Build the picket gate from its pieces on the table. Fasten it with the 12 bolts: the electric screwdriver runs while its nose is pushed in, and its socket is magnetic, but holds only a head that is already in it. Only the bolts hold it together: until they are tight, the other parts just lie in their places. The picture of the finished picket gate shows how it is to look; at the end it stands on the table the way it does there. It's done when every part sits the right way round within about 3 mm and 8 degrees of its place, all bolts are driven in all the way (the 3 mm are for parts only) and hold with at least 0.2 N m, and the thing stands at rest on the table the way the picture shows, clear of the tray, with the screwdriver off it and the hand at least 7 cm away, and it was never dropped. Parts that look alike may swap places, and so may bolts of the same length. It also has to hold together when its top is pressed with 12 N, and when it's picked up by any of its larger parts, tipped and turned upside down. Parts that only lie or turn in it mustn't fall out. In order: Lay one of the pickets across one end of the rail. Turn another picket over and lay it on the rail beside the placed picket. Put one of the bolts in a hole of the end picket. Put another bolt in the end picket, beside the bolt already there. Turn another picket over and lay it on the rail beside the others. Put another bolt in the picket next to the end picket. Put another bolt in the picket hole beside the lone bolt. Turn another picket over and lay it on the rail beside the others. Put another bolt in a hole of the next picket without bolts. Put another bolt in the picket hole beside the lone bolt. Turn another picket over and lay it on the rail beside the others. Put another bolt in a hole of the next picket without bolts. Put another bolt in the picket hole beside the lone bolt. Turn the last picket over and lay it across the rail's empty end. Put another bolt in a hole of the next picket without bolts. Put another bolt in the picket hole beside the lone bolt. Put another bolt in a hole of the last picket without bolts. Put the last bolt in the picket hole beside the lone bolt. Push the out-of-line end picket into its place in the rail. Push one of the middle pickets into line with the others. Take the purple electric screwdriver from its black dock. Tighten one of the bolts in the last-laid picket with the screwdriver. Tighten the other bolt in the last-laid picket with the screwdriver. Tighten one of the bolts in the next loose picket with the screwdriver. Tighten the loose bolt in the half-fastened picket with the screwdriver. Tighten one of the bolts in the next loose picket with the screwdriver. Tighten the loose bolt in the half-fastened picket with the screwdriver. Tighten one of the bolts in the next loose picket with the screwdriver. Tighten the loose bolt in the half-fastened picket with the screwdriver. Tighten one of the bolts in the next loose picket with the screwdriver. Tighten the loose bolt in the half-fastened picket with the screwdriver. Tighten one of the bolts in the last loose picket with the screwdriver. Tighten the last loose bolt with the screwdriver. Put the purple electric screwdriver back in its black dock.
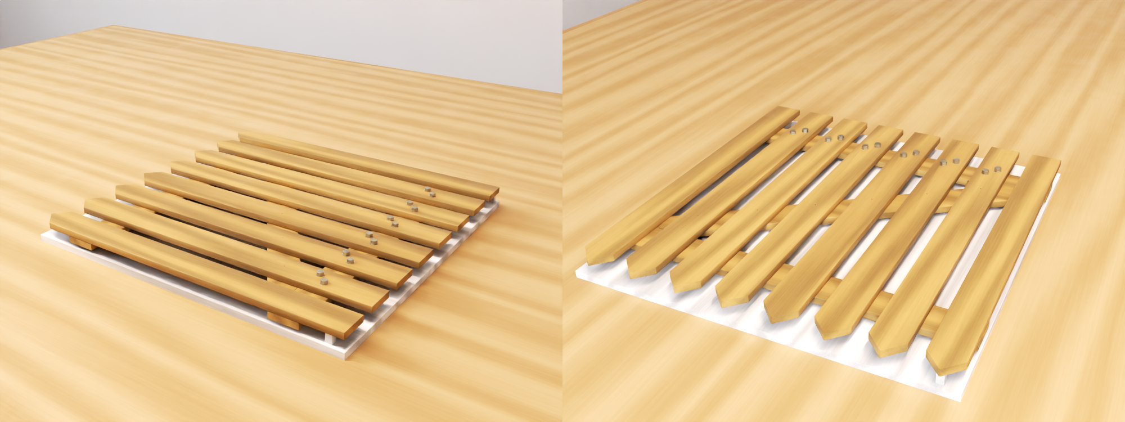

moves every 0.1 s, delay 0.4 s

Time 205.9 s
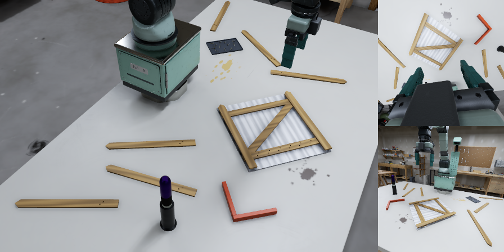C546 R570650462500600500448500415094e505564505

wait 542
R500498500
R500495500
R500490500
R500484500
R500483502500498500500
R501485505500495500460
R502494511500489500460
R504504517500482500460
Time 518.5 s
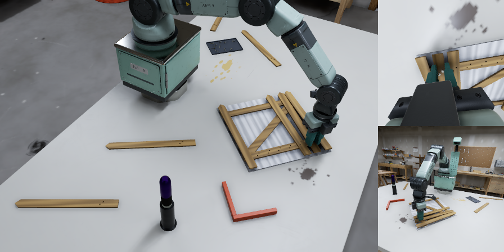C546 R602732455500600501404500472012e547624488

hold
R500500500500500500497
hold
hold
hold
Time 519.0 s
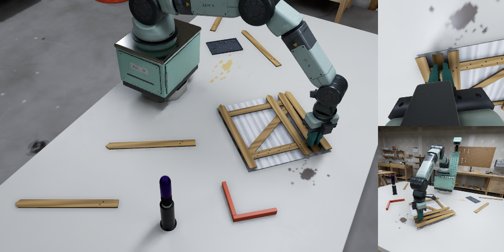C546 R602732455500600501404500472014e547624488

hold
hold
hold
hold
hold
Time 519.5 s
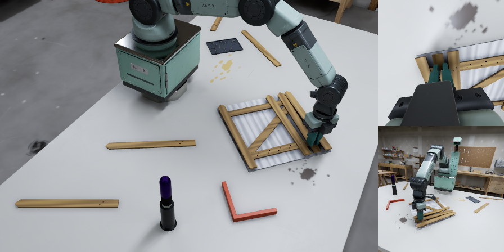C546 R602732455500600501404500472011e547624488

hold
hold
hold
hold
hold
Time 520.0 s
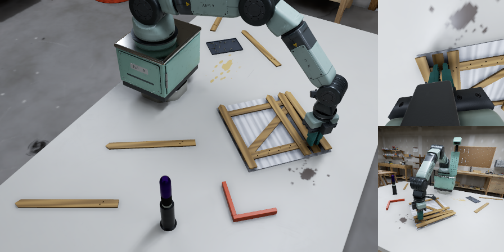C546 R602732455500600501404500472011e547624488

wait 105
R500499500
R500496500
R501492500
R500487500
R498483499
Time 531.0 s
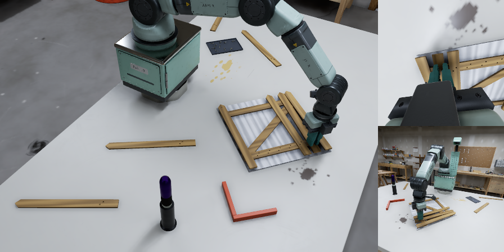C546 R602732455500600501404500472011e547624488

R494480498500502500500
R486482496499505500533e494478504
R476487492498508500500
R467493489498511500500
R459498485498513500500
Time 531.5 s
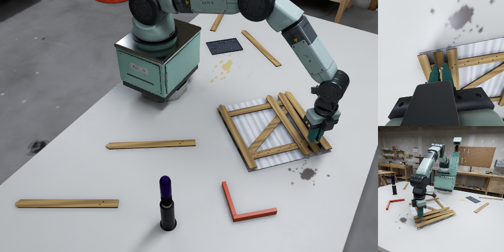C546 R601726455500600501404500472011e546618489

R454500484497515500500
R451501484497516500500
R451502484497516500500
R451503483497516501500
R453502484497516501500
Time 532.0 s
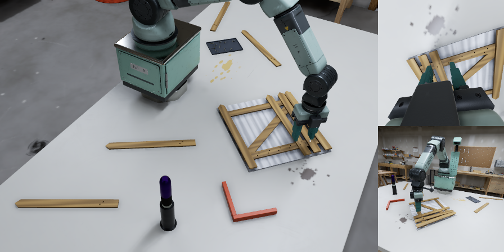C546 R588722450500600498401500487044e541607489

R453501483497516501500
R453501484497516501500
R451501483497516501500
R451501483497516502500
R449501483497516502500
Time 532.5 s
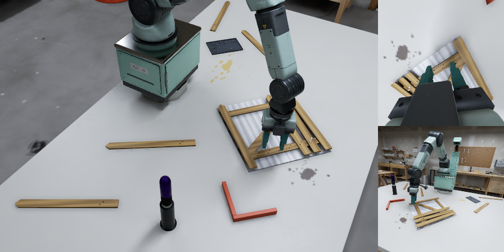C546 R562723441498600492401500517044e534599485

R450501484497516502500
R451501483498516502500
R453502483498515502500
R453502482497515502500
R452501484497516502500
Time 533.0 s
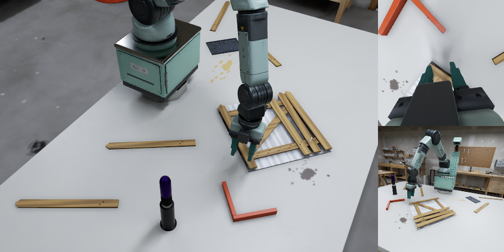C546 R533723432493599488412500548044e525595478

R451500484497517502500
R453500485498516502500
R452501484498516503500
R453501484498515503500
R452501484498516503500
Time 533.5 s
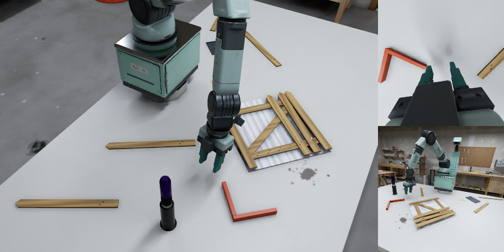C546 R510724423486598486428500569044e519595472

R452500483498516503500
R452501483499515503500
R451501483499516503500
R452501484499516503500
R451502484498516503500
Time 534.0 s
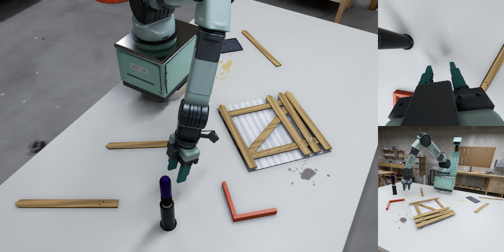C546 R485724415478597488451500587044e511598463

R452502484499516503500
R455503485499515503500
R462506487499513502500
R468510489500510502500
R479512492500507501500
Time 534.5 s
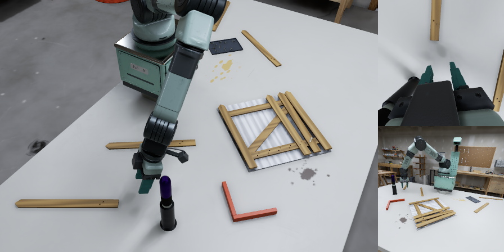C546 R457725405470595494481500598044e501608452

R488512495500504501500
R496510498
R499507500
R500504501
hold
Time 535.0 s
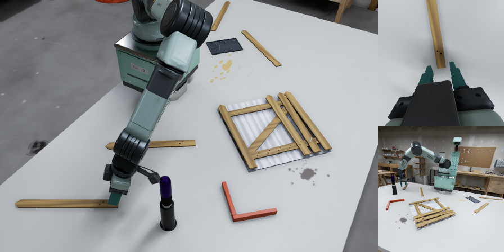C546 R441729400466594500499500600044e495616447

hold
hold
hold
hold
hold
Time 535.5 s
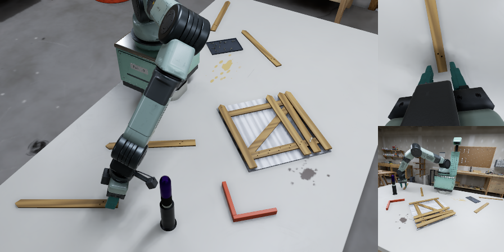C546 R440732400466594500500500600044e494619446

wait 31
R500503500
R500506500
R500509500
R500510500
R500509500
R500506500
hold
hold
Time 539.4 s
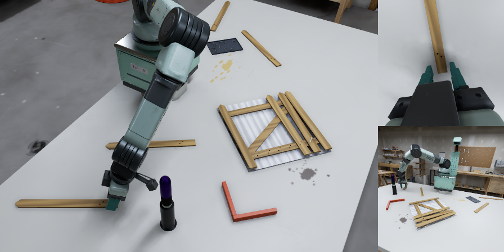C546 R440735400466594500500500600044e494621445

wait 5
R500501500
R500502500
R500502500
R500502500
R500502500
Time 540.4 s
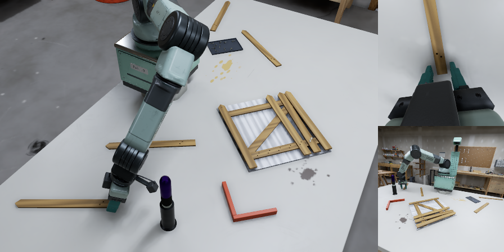C546 R440737400466594500500500600044e494623445

R500502500499500500497
hold
hold
R500501499500500500497
hold
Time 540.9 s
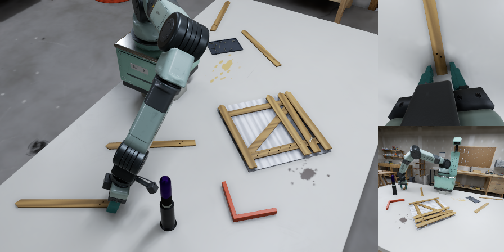C546 R440738400466594500500500600044e494623444

R500501499500500500497
hold
R501501499499500500497
hold
R500501500500500500497
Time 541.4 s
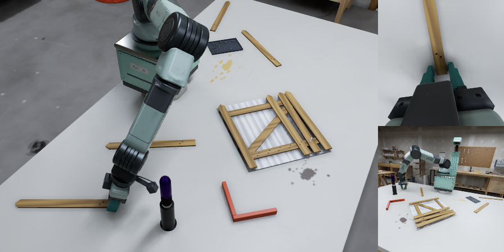C546 R440738400466594500500500600035e494623444

hold
R500501500500501500497
hold
R500501500500500500497
hold
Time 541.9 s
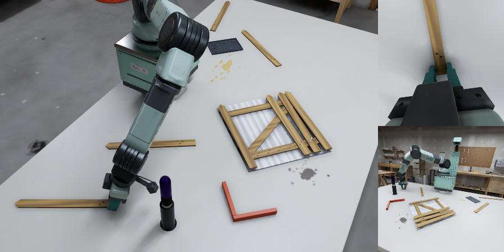C546 R440738400466594500500500600029e494623444

R500501500499500500497
R500501500499500500497
hold
R500501500500500500497
hold
hold
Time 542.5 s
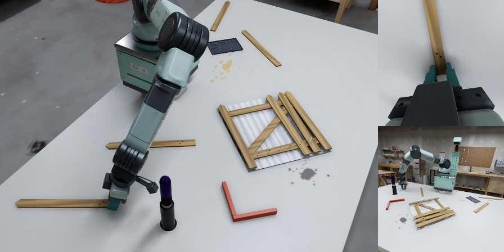C546 R440738400466594500501501600026e494623444

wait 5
R500498500
R500493500
R500486499
R500479499
R501472500
R504468500500501497500
R508464499500502493500
R512463500500502489500
R518460499500503485500
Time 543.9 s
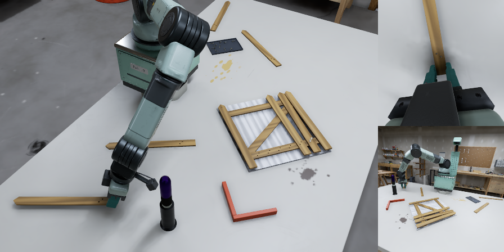C546 R440733399466594499501501600026e494619446

R522458499500504482500
R524455499499505480500
R525455500499504479500
R525454500498504479500
R525456500498505480500
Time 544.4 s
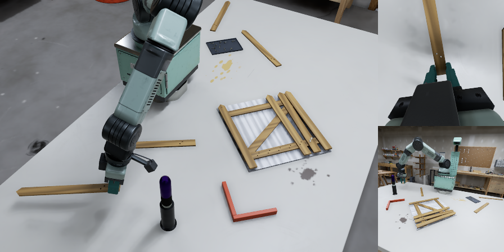C546 R445714399481598500504501600026e489602451

R526455499498505479500
R526456499497504479500
R526457499497504479500
R528458500497505479500
R528461501496505479500
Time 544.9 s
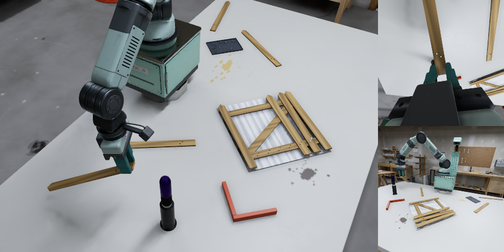C546 R460688399521598497513501599026e474582463

R528462502495505478500
R528470504495505478500
R529478505495504478500
R530487505494504477500
R529496504493504477500
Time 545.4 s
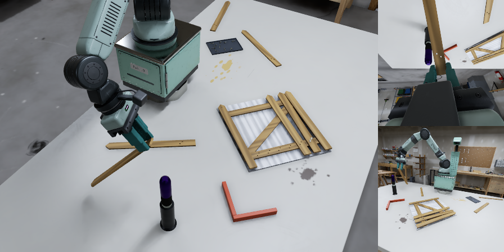C546 R472668399552585489521500598026e468574470

R527505504493505477500
R523511504493504477500
R517515504493503478500
R510518504493502479500
R500519504494501482500
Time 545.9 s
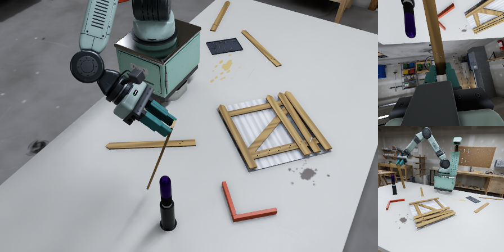C546 R489658402582552474530500595026e461573473

R489518506495500485500
R477515508497500491500
R469513510499500498500
R463516513502500505500
R460518515504499510500
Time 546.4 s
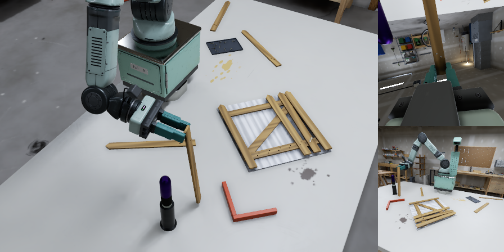C546 R495666403592519467534500594026e453584462

R459519516506499515500
R459519515506500517500e500491507
R461519514506500517500
R463521514506500517500
R463524514507500518500
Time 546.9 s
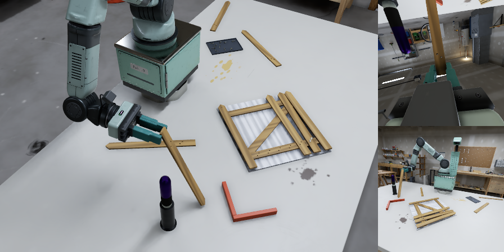C546 R479673409593516467534500594027e443590460

R464526513507500518500
R466528511507500519500
R467530511507500520500
R471531510506500520500
R473533509506500519500
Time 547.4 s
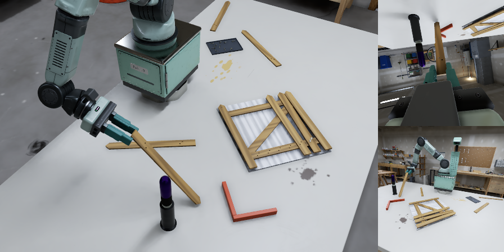C546 R458684417583546470534500594027e443587462

R475534509507500519500
R477535508507500519500
R481534506507500519500
R484534504507500520500
R486532503507500520500
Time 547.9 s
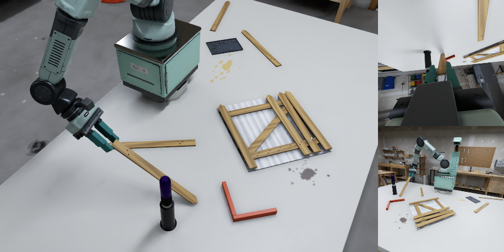C546 R442699423563574477534501594027e445589460

R489532503507500520500
R491531503507500519500
R493529503506500518500
R494527503506500517500
R496525503505500514500
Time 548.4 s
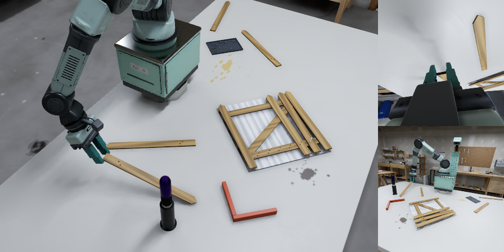C546 R431719426530595489534500594027e456597452

R498522502503500509500
R498518501501500505500
R499513500
R500507500
hold
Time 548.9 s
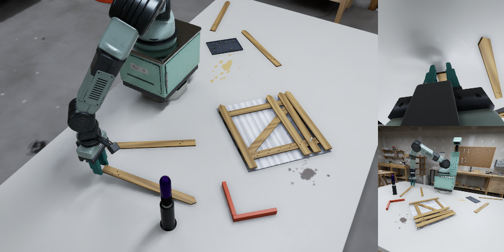C546 R428734427502600499533500594026e469608446

R500501500
hold
hold
hold
hold
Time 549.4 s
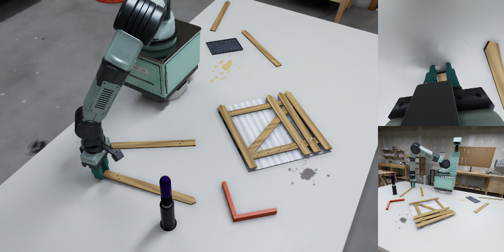C546 R427738427499600500533501594026e468611444

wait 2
R500501500
hold
R500502500
hold
R500501500
R500501500
R500502500
hold
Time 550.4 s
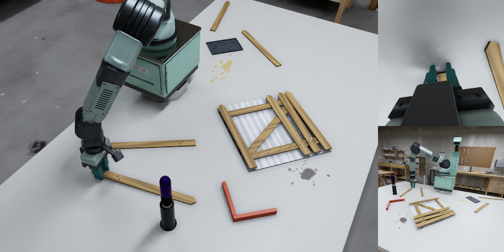C546 R427739427499600500533501594026e468611444

R500502500
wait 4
Re493498501
hold
R500502500500500500514
hold
hold
hold
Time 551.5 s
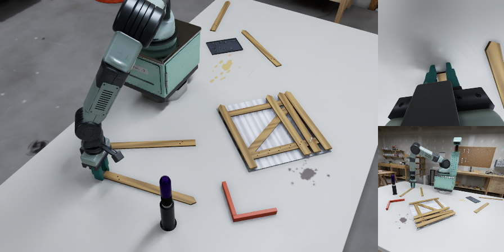C546 R427739427500600500534500594026e467611444

hold
hold
hold
hold
hold
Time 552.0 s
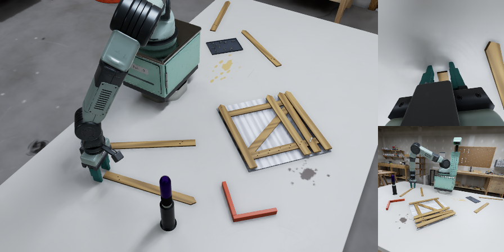C546 R427739427500600500533500594040e466611444

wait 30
R504502499
R508501497
R515500495
R520499493
R517499494
R511499496
R506499498
hold
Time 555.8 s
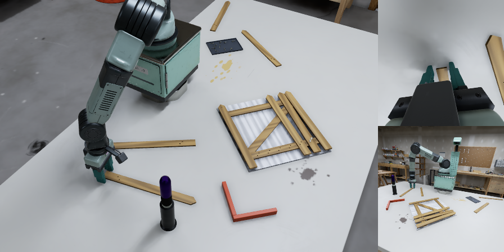C546 R432739426500600500533500594040e471610445

hold
hold
hold
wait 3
R500501500
hold
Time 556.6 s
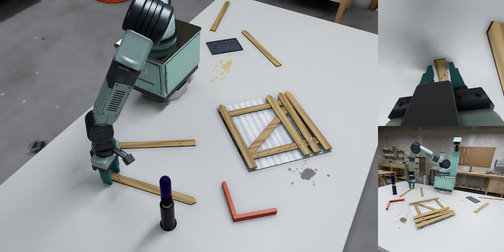C546 R436739425500600500534500594040e473610445

R500502500
hold
R500501500500501500497
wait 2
R500501500500500501497
hold
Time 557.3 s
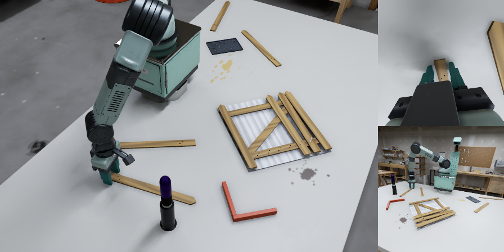C546 R436739425500600500534500594040e473610445

R500502500500500500497
hold
R500501500500500500497
hold
R500501500500500500497
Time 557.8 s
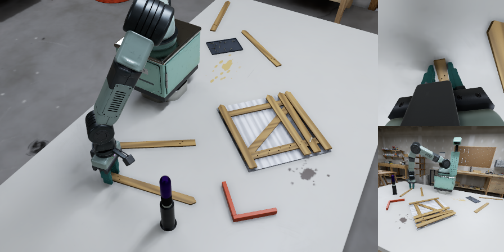C546 R436739425499600500534500594032e474611445

hold
R500501500500500500497
hold
hold
hold
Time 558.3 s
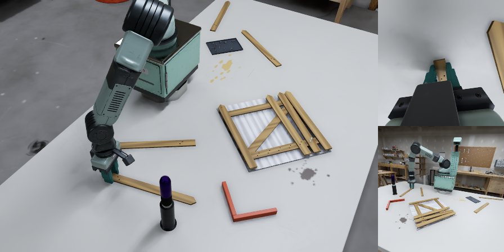C546 R435739425500600500534500594026e473611445

hold
hold
hold
hold
Re484493502
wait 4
R500500500
R500497500
R500491500
R500484500
R502478499500499500500
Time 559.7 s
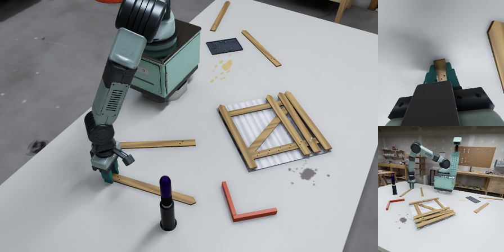C546 R435739424500600500534500594026e469609445

R507475499500497500500
R515477499500493500500
R526480499500488500500
R537483499500483500500
R545486498500479500500
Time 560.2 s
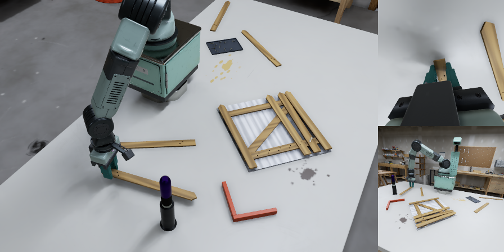C546 R436732424499600500533500594026e471604447

R550488499500476501500
R552489500501476501500
R553491502501476500500
R553494503500475500500
R553497503500475500500
